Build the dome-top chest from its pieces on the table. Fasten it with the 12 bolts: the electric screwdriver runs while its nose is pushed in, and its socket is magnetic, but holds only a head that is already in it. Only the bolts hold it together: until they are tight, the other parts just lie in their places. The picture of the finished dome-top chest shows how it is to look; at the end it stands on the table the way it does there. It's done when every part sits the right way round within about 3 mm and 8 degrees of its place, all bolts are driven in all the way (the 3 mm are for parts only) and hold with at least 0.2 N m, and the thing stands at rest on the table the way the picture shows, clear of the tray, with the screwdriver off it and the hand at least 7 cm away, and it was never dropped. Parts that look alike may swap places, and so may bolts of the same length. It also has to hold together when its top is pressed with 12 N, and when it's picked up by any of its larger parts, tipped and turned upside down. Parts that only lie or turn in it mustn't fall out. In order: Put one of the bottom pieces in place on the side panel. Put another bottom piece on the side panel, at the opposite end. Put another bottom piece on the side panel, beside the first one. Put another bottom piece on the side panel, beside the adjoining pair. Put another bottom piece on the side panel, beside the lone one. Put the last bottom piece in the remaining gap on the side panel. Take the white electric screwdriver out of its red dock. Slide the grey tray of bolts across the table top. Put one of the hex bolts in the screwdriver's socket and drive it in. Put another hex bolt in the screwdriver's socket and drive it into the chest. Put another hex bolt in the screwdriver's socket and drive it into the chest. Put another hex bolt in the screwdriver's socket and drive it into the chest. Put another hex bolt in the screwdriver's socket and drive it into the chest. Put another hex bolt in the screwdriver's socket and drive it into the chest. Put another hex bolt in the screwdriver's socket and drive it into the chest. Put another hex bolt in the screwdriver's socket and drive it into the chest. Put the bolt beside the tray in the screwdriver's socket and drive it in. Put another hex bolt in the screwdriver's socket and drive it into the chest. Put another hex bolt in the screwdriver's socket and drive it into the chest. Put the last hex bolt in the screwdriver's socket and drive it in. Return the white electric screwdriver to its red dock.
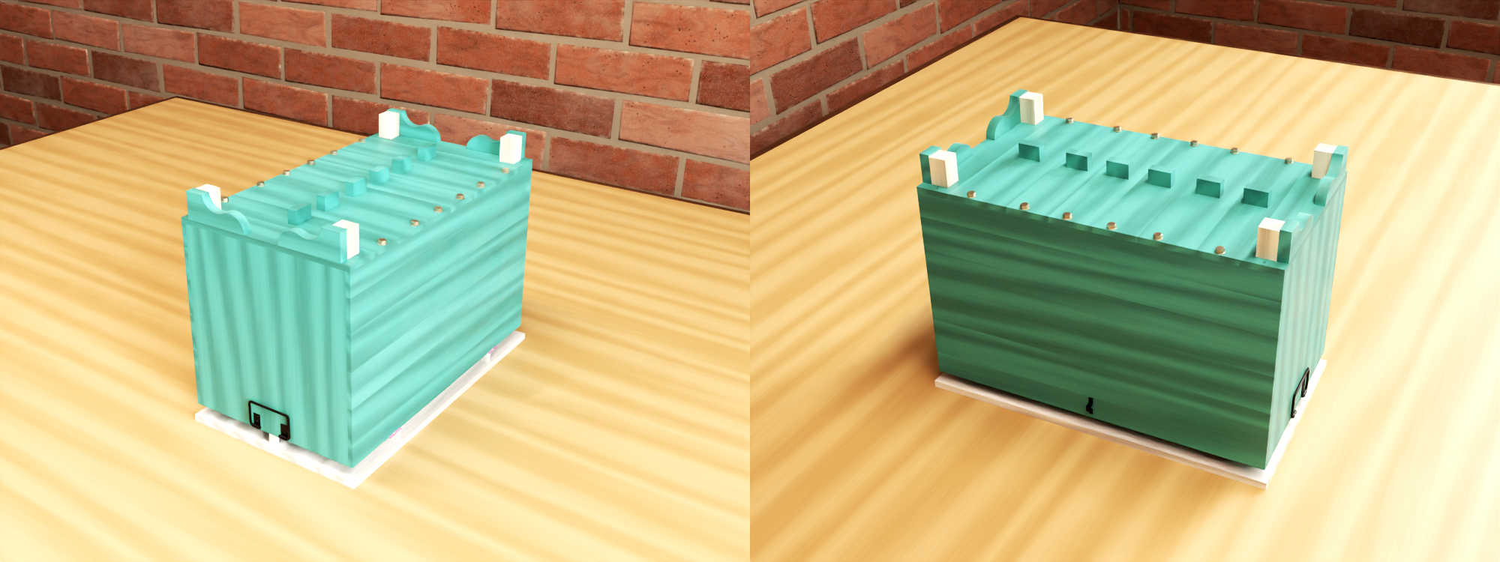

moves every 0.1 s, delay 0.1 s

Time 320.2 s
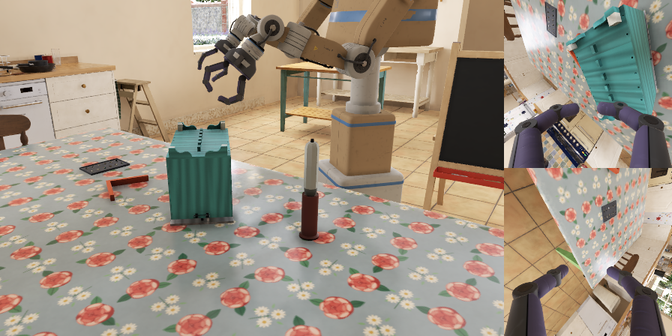C519 R456547682435574482433433469058t500462646i500537647e544524718 L474547535433574492572563473024t500521630i500480630e573526557

hold
hold
hold
hold
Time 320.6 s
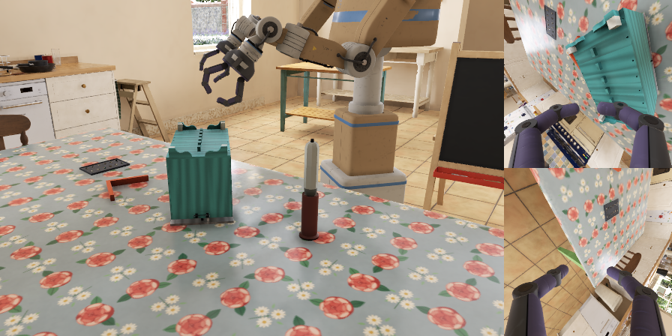C519 R453549682436575482432434469058t500462646i500537647e544523718 L470549535434574492573562473024t500521630i500480630e573526557

hold
hold
hold
hold
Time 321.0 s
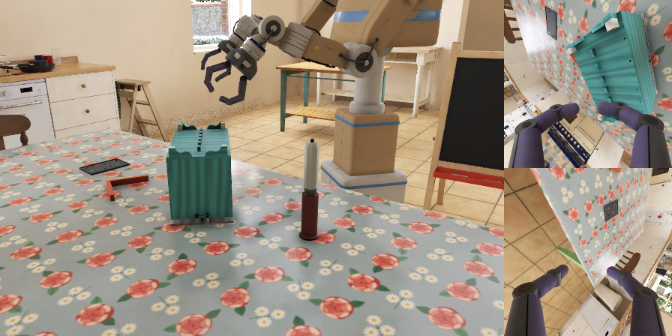C519 R455548682435574482432433469058t500462646i500537647e545524717 L472548535433574492573563473024t500521630i500480630e573526557

hold
hold
hold
hold
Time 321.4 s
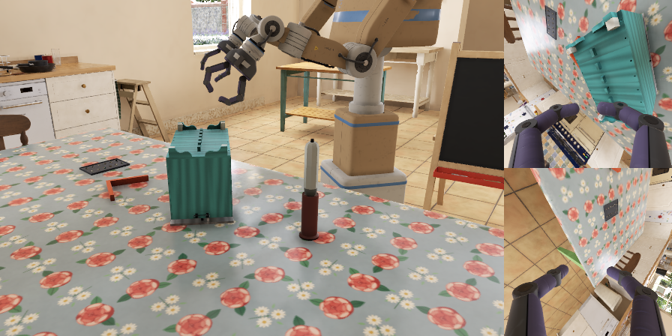C519 R454548682435574482432434469058t500462646i500537647e545524717 L472548535433574492573563473024t500521630i500480630e573526557

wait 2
Lt500500501i500499501
Lt500506507i500493507
Lt500522516i500477516
Lt500538516i500459516
Lt500542509i500454509
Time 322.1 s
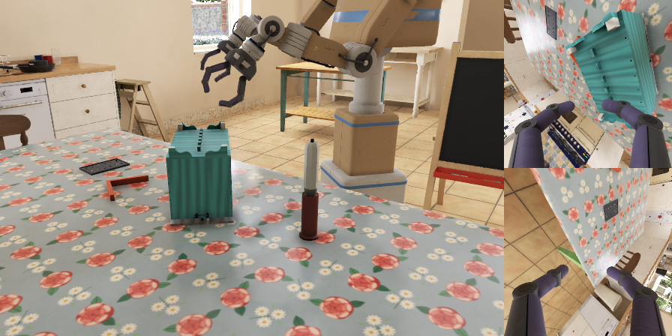C519 R454548682435574482432434469058t500462646i500537647e545524717 L472548535433574492573563473065t500541645i500459645e573526557

Lt500529502
Lt500518498i500483498
hold
hold
